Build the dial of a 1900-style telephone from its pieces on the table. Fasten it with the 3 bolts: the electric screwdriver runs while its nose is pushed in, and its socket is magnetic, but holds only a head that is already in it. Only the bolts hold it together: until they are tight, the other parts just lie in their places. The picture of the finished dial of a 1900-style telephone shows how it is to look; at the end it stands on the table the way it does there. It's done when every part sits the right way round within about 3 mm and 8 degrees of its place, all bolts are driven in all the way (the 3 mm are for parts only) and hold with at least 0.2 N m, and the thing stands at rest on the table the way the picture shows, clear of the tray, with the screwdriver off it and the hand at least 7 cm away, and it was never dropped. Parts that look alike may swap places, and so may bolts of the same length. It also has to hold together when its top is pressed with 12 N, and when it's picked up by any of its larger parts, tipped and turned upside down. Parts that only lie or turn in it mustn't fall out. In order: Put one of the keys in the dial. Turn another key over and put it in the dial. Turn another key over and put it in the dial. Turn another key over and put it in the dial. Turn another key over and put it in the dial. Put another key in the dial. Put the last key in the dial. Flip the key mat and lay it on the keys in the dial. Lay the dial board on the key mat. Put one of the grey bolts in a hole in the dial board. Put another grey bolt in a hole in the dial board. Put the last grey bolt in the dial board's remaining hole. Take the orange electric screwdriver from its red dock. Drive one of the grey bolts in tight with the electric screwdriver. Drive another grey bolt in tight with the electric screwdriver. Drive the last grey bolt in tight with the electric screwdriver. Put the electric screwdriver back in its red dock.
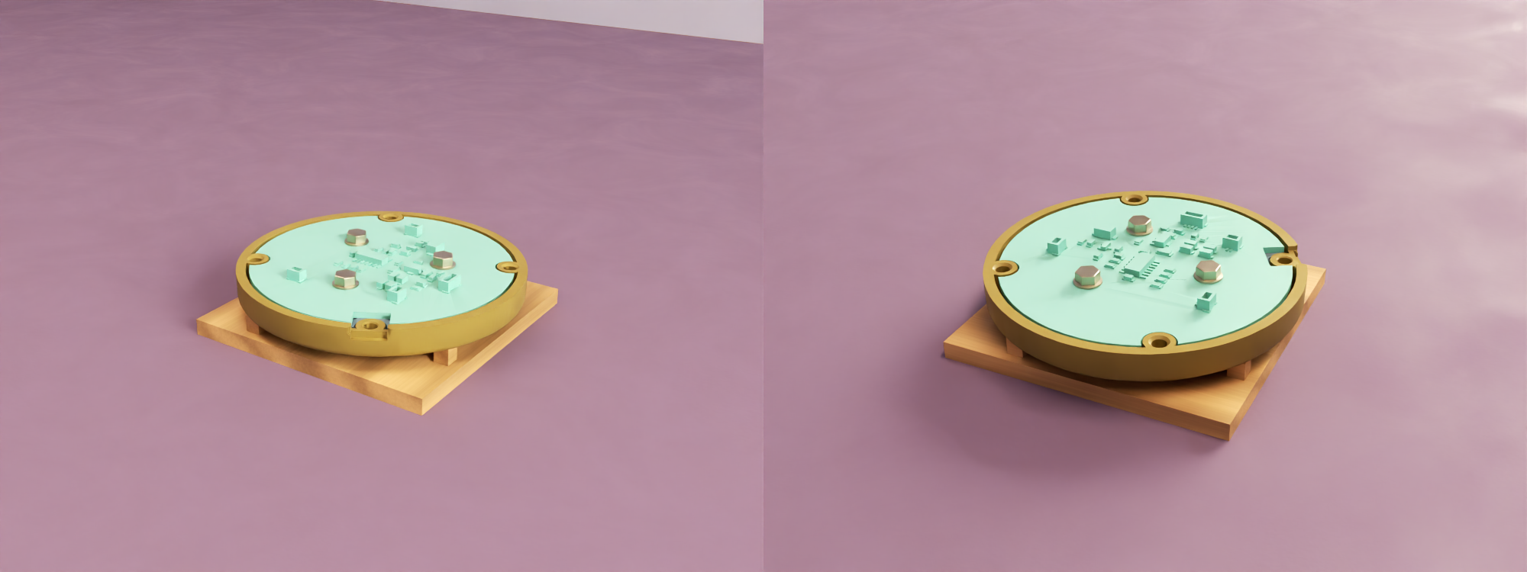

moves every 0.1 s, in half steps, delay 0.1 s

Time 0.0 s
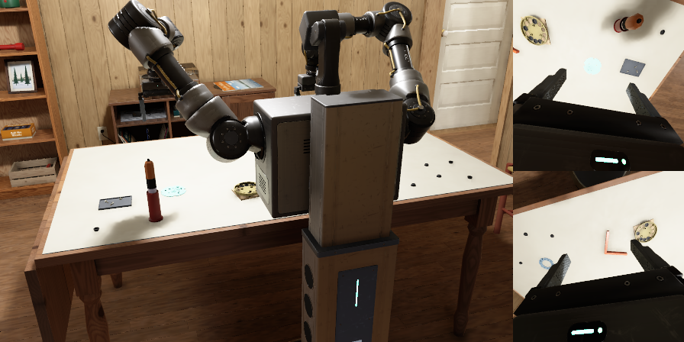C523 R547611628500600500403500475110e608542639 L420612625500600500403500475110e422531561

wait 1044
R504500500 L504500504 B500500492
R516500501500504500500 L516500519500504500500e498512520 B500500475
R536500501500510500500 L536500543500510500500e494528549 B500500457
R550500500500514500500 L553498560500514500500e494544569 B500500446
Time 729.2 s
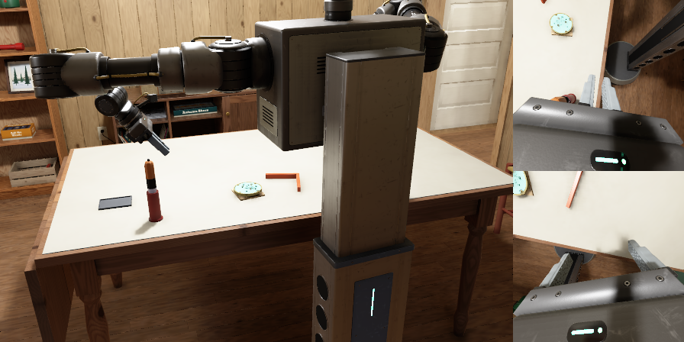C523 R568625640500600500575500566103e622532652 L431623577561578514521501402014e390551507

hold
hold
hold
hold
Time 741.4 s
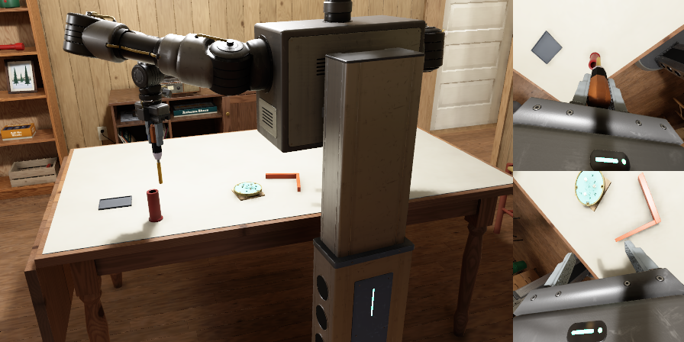C523 R533647639457588479523532592091e620559653 L420624599499600500578500438029e396534546

R402558500508464549500 L596516562e544500595
R402558498510466551500 L595514560
R404556498512468553500 L595514560
R407556498512472553500 L593516558
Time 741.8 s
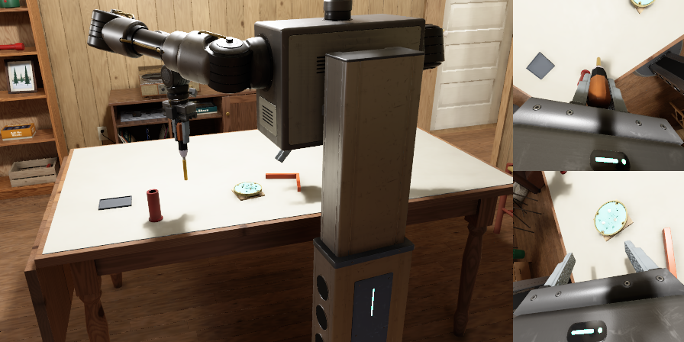C523 R514659639437572470489530595091e613575650 L439627612499600500578500438029e405534565

R410554500514474553500 L593514560
R418550499516478549500 L591512561
R425546496516482545500 L593514558e575508576
R440540497513488535500 L591514559
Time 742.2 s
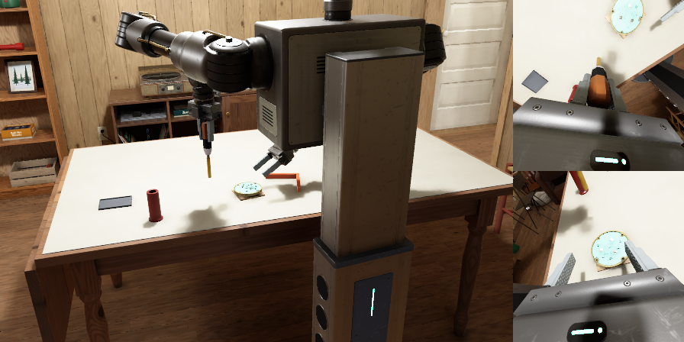C523 R496669639422551463465512593091e601592644 L458631624500600500578500438029e418537582

R453536496510490527500 L589514559
R474530498505494518500 L583512555
R488526497 L574512548
R496516500 L557522535
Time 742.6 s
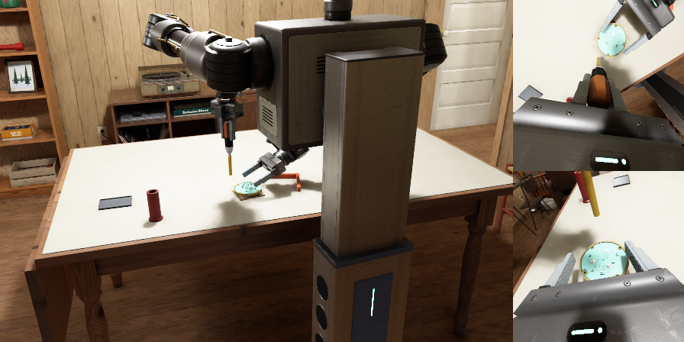C523 R489676639417539461458501591091e588603635 L475634635500600500578500438029e434540595

R498506498 L540530523
L519532510
L506526501
L500514498
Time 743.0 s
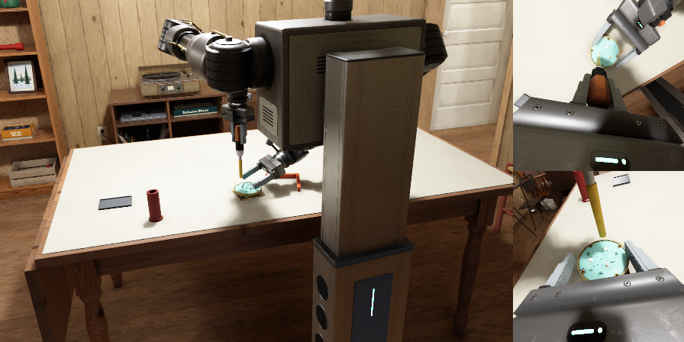C523 R488677639417539461458501591091e586605633 L482640639499600500578500438029e443544601

hold
L500498500
hold
hold
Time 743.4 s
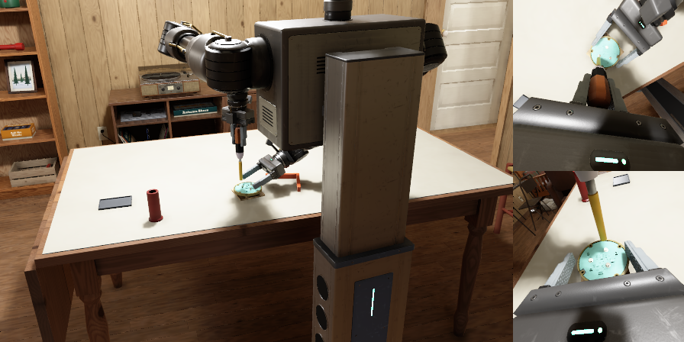C523 R488677639417539461458501591091e586605634 L482641639500600500578500438029e443546601

hold
hold
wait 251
R500504500
R502512502502500502500
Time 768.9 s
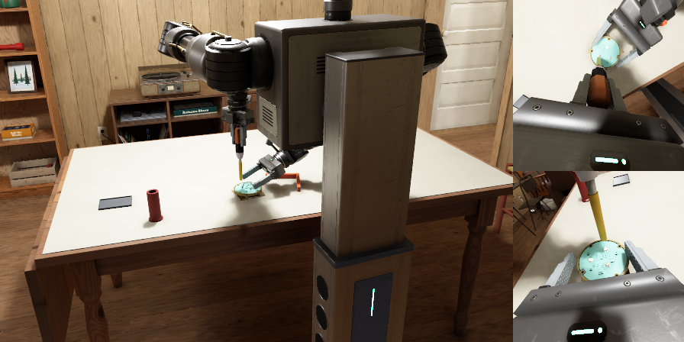C523 R488677639417539461458501591091e586605634 L482641639500600500578500438029e443546601

R502518502
R502520502
R500516500
hold
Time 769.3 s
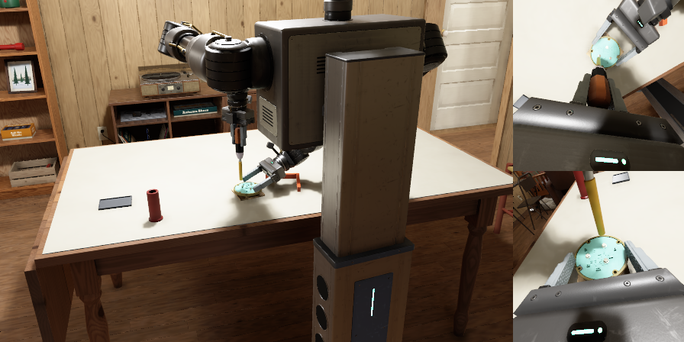C523 R488681639416538461458500591091e584607631 L482641639500600500578500438029e443546601

hold
hold
hold
hold
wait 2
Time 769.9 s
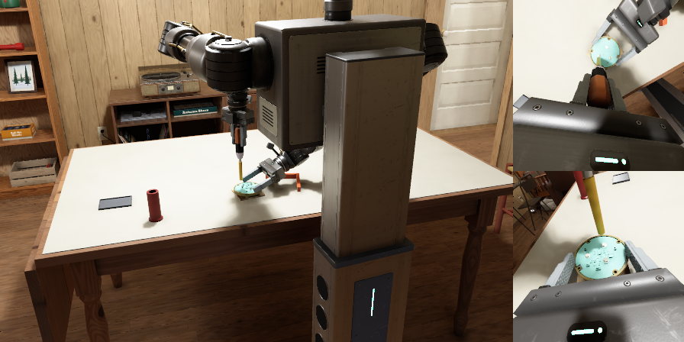C523 R488681639416538461458500591091e584608631 L482641639500600500578500438029e443546601

hold
hold
hold
hold
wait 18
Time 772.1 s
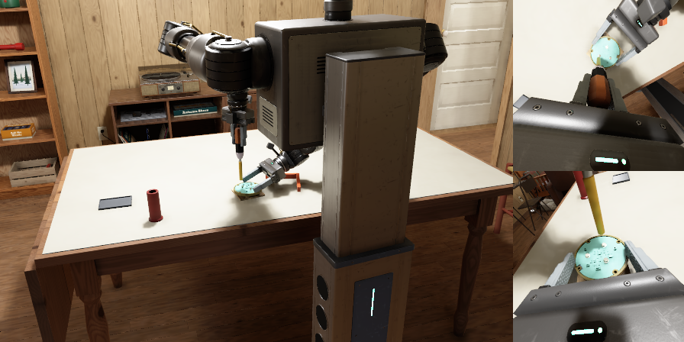C523 R488681639416538461458500591091e584608631 L482641639500600500578500438029e443546601

hold
hold
hold
hold
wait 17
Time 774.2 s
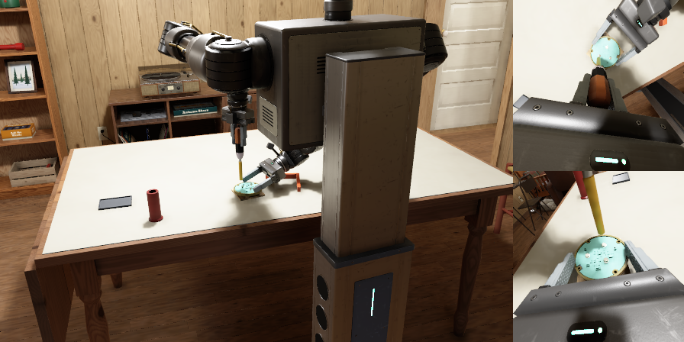C523 R488681639416538461458500591091e584608631 L482641639500600500578500438029e443546601

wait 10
L504502502498500502500
L510506503497500506500
L514508505497500510500
L517510507497500512500
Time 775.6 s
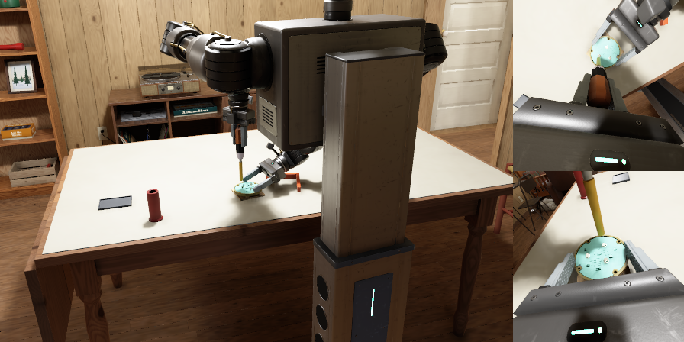C523 R488681639416538461458500591091e584608631 L483642639498600499578501438029e445546602

L517510507495500512500e552498520
Re502500502 L516512505495500512500
L517510507495500512500
L517508507497500510500e558496517
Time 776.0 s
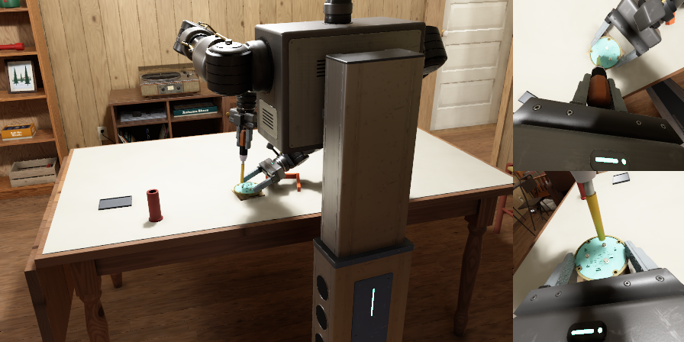C523 R488681639416538461458500591091e585608632 L486644640490599496578506438029e455547606

Re498500498 L512514503497500508500
L506514503e527504508
Re511504511 L502514500
L498506502500500502500
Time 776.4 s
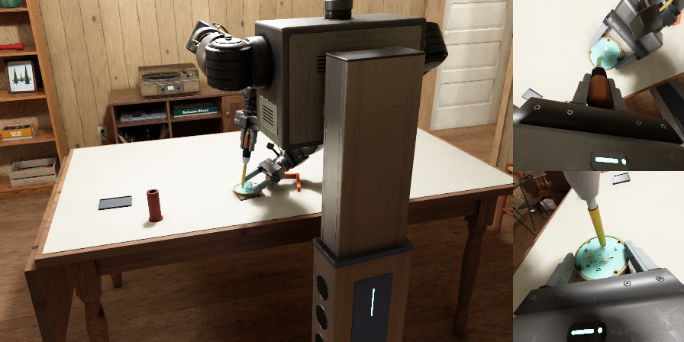C523 R488681639416538461458500591091e583607630 L489647641484598494578509438029e463548608

L498508498
L498506500
hold
hold
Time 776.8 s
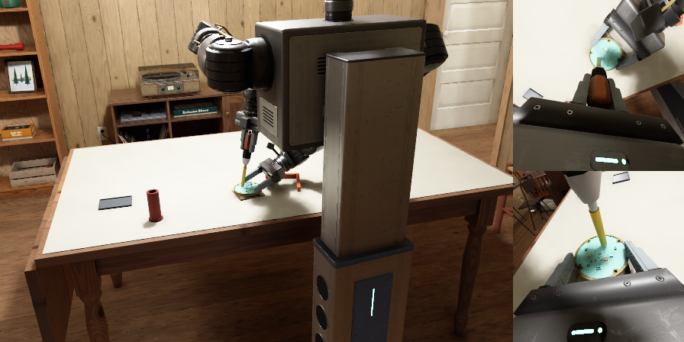C523 R489681639416538461458500591091e584607631 L489648642483598494578510438029e464548608

L498508500
L498508498
hold
hold
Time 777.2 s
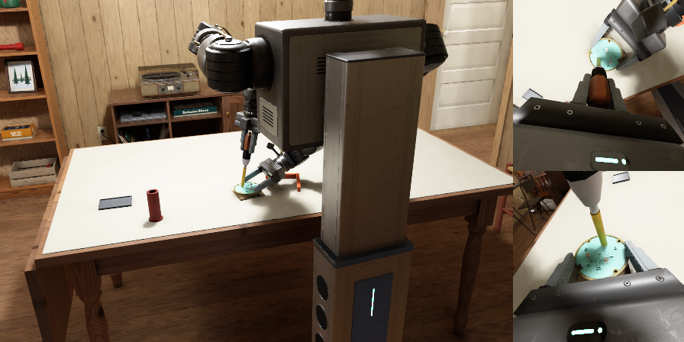C523 R488681639416538461458500591091e584607631 L488649642483598494578510438029e464549608

hold
hold
hold
hold
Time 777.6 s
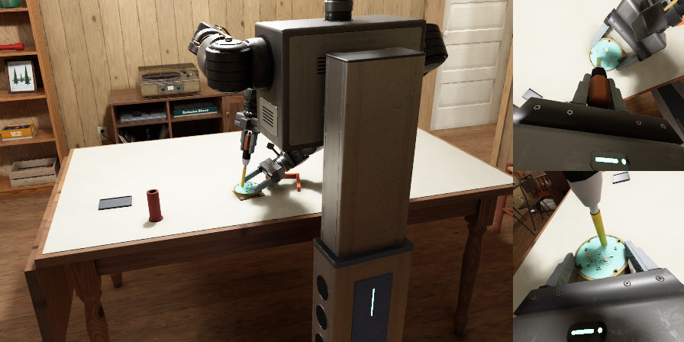C523 R488681639416538461458500591091e584607631 L488648642483598494578510438029e464549608

hold
hold
L496506498500500498500
L492506497501500494500
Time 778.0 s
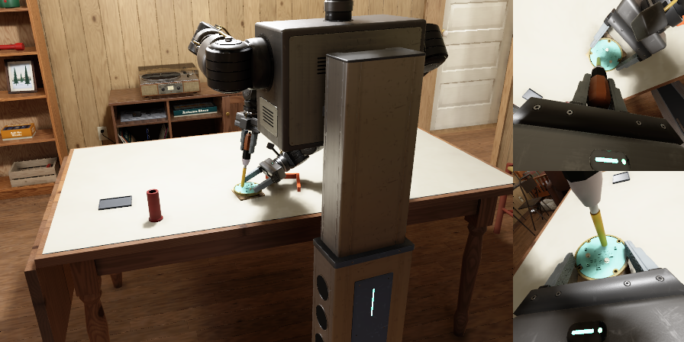C523 R488681639416538461458500591091e584607631 L488648642483598494578510438029e464549608

L490504497501500492500
L490504497501500492500
L490504497503500492500
L490504497503500492500
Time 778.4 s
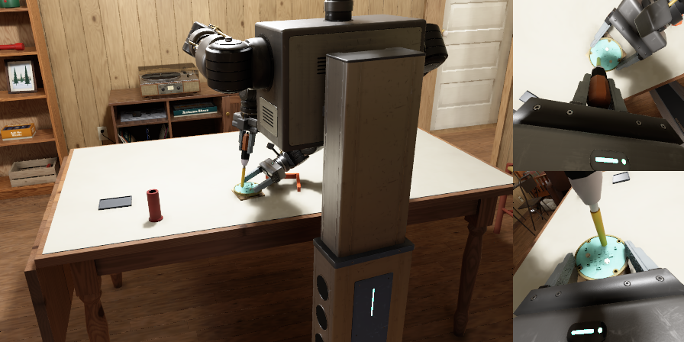C523 R488681639416538461458500591091e584607631 L487648641487599495578507438029e459549607

L490504497503500490500
L490506497501500492500
L490506497503500492500e473498490
Re502500500 L490506497503500492500
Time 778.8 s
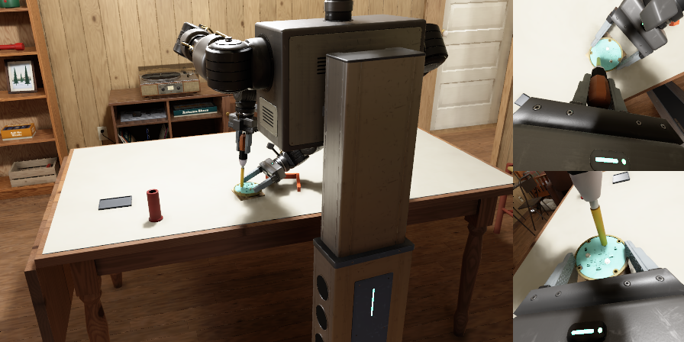C523 R488681639416538461458500591091e584607631 L485648640492600498579505438029e453548605

L490506497503502492500
L490508497503502492500
L492502499501500492500
L494506499
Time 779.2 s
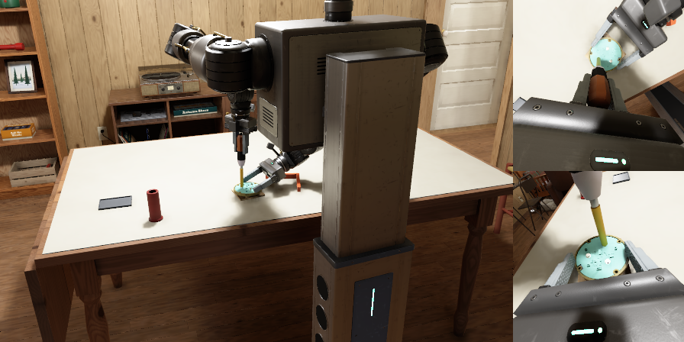C523 R488681639416538461458500591091e584608631 L483648639498600500578502438029e447549603

hold
L500508498
hold
L500508500
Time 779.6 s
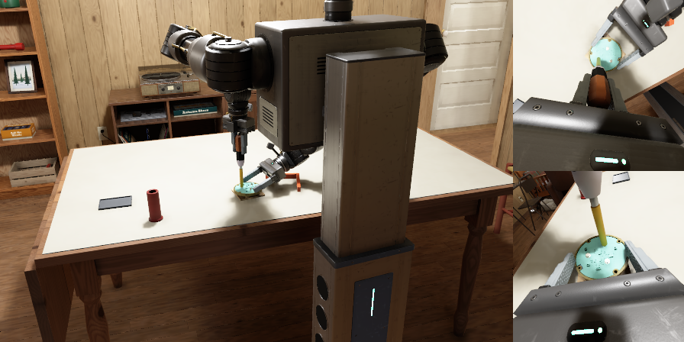C523 R488681639416538461458500591091e584608631 L482649639500600500579500438029e445549602

hold
L500508500
hold
L500508500
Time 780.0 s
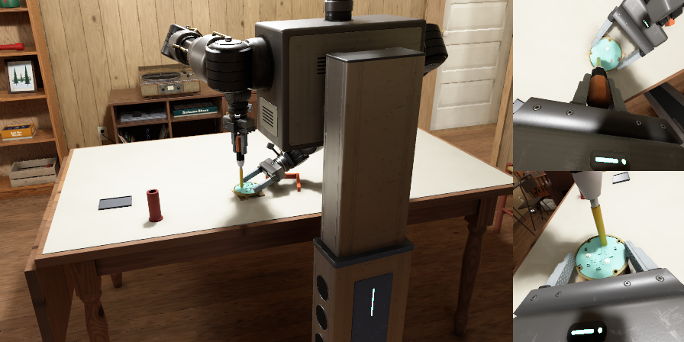C523 R488681639416538461458500591091e584608631 L482649639500600500579500438029e445549602

hold
hold
hold
hold
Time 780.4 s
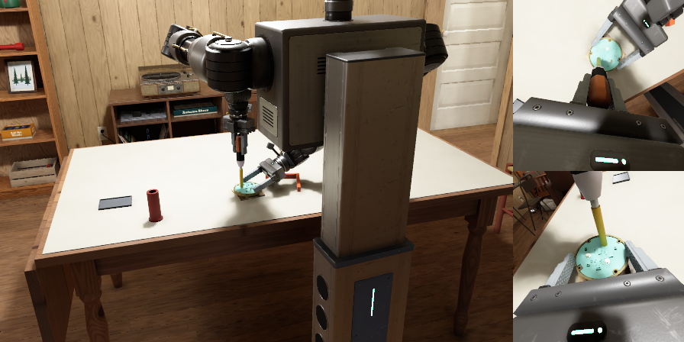C523 R488681639416538461458500591091e584608631 L482649639500600500579500438029e445549602

hold
hold
hold
hold
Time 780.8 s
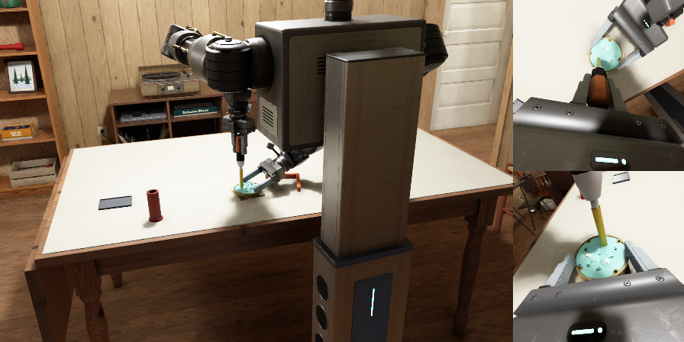C523 R488681639416538461458500591091e584608631 L482649639500600500579500438029e445549602

hold
hold
hold
L500508498
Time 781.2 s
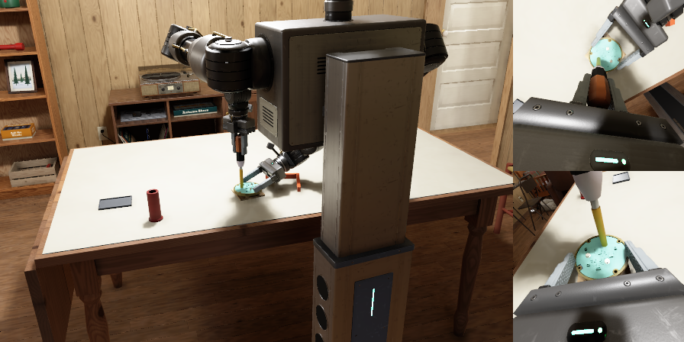C523 R488681639416538461458500591091e584608631 L482649639500600500579500438029e445549602

hold
hold
hold
hold
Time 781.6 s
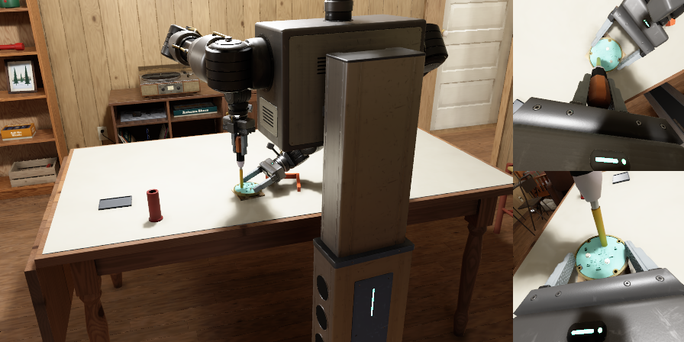C523 R488681639416538461458500591091e584608631 L482649639500600501579501438029e445549602

hold
hold
hold
hold
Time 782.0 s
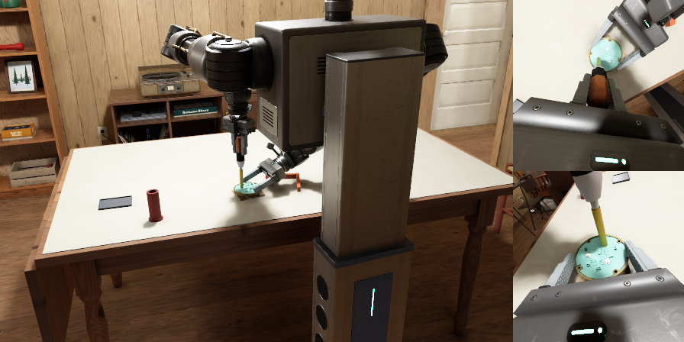C523 R488681639416538461458500591091e584608631 L482649639500600501579501438029e445549602

hold
hold
hold
hold
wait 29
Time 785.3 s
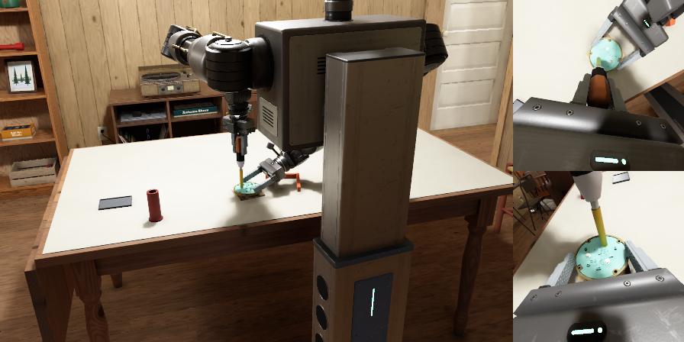C523 R488681639416538461458500591091e584608631 L482649639500600501579501438029e445549602

hold
hold
hold
hold
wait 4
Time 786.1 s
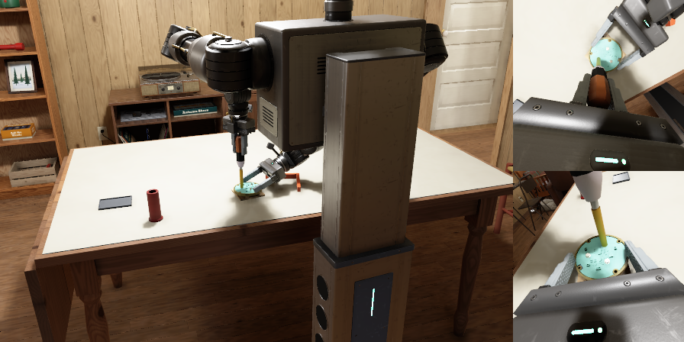C523 R488681639416538461458500591091e584608631 L482649639500600501579501438029e445549602

hold
hold
hold
hold
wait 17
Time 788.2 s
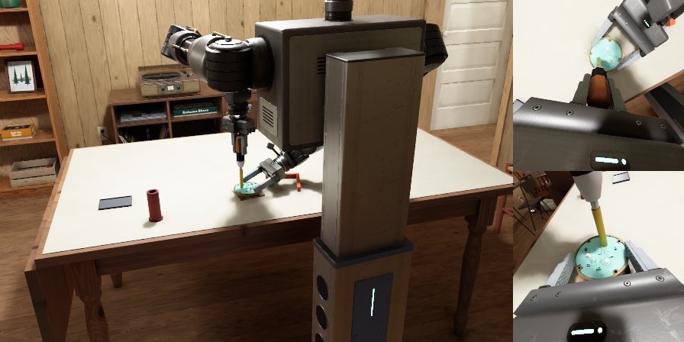C523 R488681639416538461458500591091e584608631 L482649639500600501579501438029e445549602

hold
hold
hold
hold
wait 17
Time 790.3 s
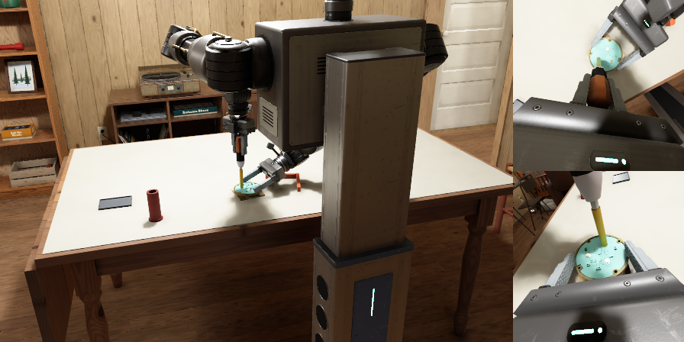C523 R488681639416538461458500591091e584608631 L482649639500600501579501438029e445549602

hold
hold
hold
hold
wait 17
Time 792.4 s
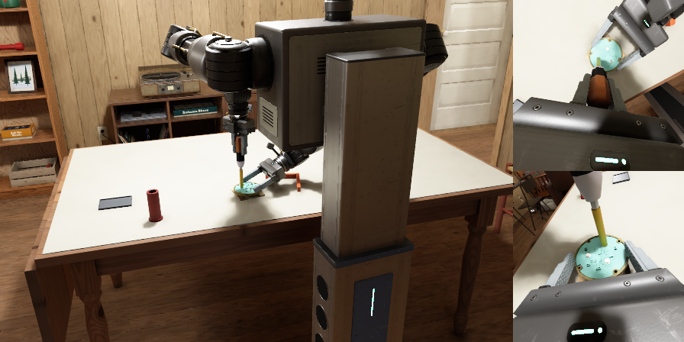C523 R488681639416538461458500591091e584608631 L482649639500600501579501438029e445549602

hold
hold
hold
hold
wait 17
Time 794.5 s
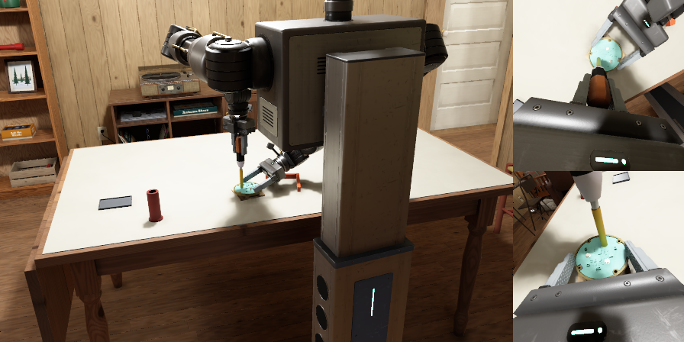C523 R488681639416538461458500591091e584608631 L482649639500600501579501438029e445549602

hold
hold
hold
hold
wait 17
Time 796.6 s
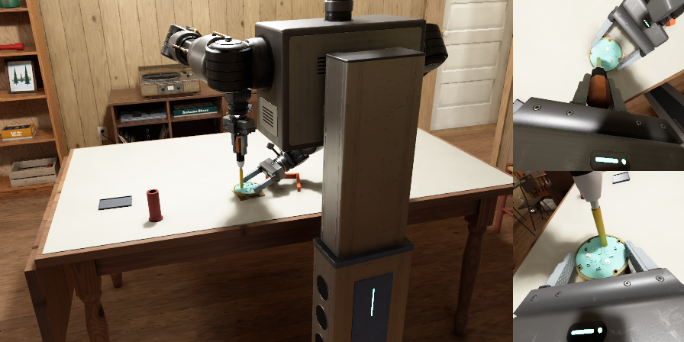C523 R488681639416538461458500591091e584608631 L482649639500600501579501438029e445549602

hold
hold
hold
hold
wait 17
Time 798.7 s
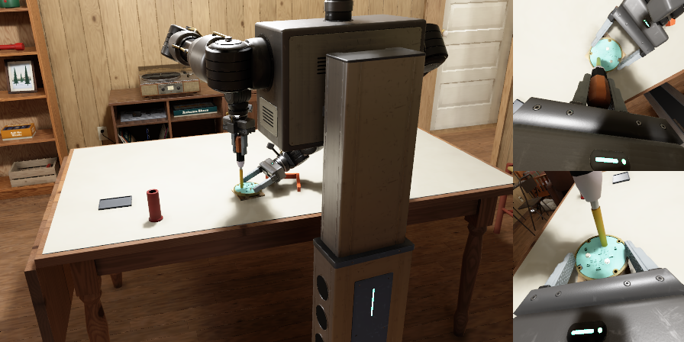C523 R488681639416538461458500591091e584608631 L482649639500600501579501438029e445549602

hold
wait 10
L500502500
L500490500e502486500
Re502500500 L502476498
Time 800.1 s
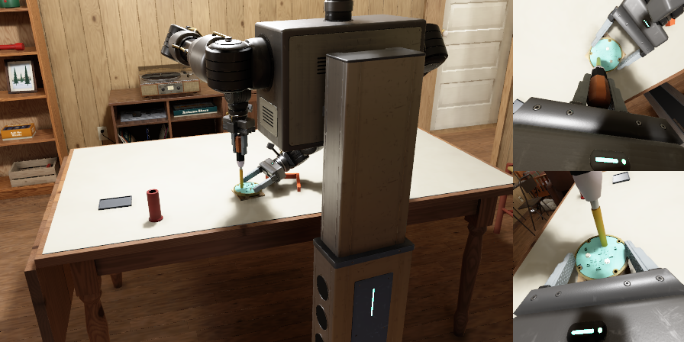C523 R488681639416538461458500591091e584608631 L482649639500600500579501438029e445549602

L509468493
L519466486
L528482480
L532490479
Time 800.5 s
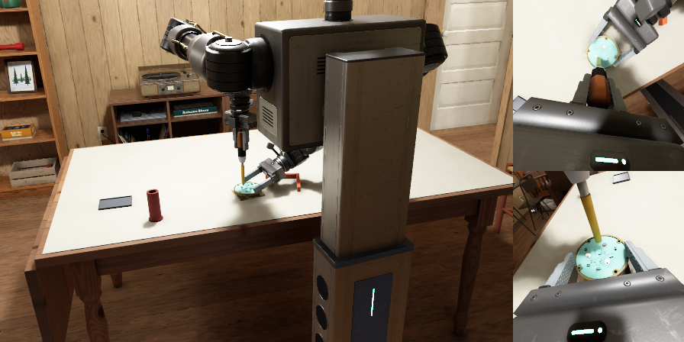C523 R488681639416538461458500591091e584608631 L484644637500600500579500438029e445545602

L529496482
L519496486
L509498491
hold
